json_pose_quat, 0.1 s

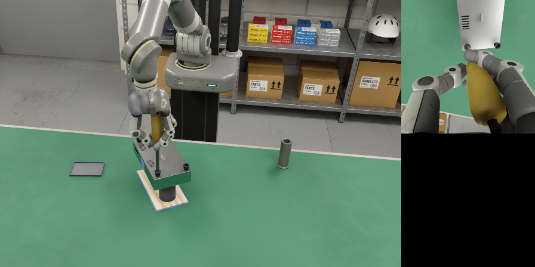R 700 -32 285, -4 8 -100, -40 91 9, 19, tips 0 -12 175, 30 1 174, 0 30 180, -30 1 173. Base. Camera 1739 199 1031, -82 -8 -56, -11 99 3
{"arm": {"position": [0.700, -0.032, 0.285], "rotation": [0.011, 0.204, -0.978, -0.044], "gripper": 0.019, "thumb": [0.000, -0.012, 0.175], "index": [0.030, 0.001, 0.174], "middle": [0.000, 0.030, 0.180], "ring": [-0.030, 0.001, 0.173]}, "base": [0.000, 0.000, 0.000]}

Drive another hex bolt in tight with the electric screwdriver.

{"arm": {"position": [0.700, -0.032, 0.289], "gripper": 0.004, "thumb": [0.000, 0.005, 0.167], "index": [0.030, 0.009, 0.177], "middle": [0.000, -0.005, 0.166]}}
